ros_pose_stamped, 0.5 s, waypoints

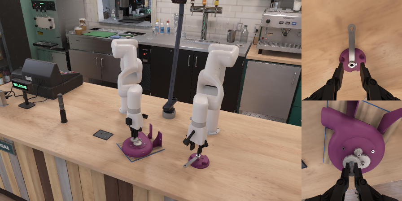R 461 -43 105, 4 1 -100, 29 96 2, 11. L 463 337 124, 1 0 -100, -36 -93 0, 40. Camera 1584 590 962, -81 -38 -44, -43 90 0
right_pose: {position: {x: 0.4613, y: -0.0435, z: 0.1052}, orientation: {x: 0.147, y: 0.989, z: 0.008, w: 0.021}}
right_gripper: {position: 0.0109}
left_pose: {position: {x: 0.4627, y: 0.3370, z: 0.1238}, orientation: {x: -0.983, y: 0.183, z: -0.003, w: 0.000}}
left_gripper: {position: 0.0395}

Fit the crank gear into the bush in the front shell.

right_pose: {position: {x: 0.4607, y: -0.0432, z: 0.1010}, orientation: {x: 0.151, y: 0.988, z: 0.009, w: 0.020}}
right_gripper: {position: 0.0000}
left_pose: {position: {x: 0.4627, y: 0.3370, z: 0.1239}, orientation: {x: -0.983, y: 0.183, z: -0.003, w: 0.000}}
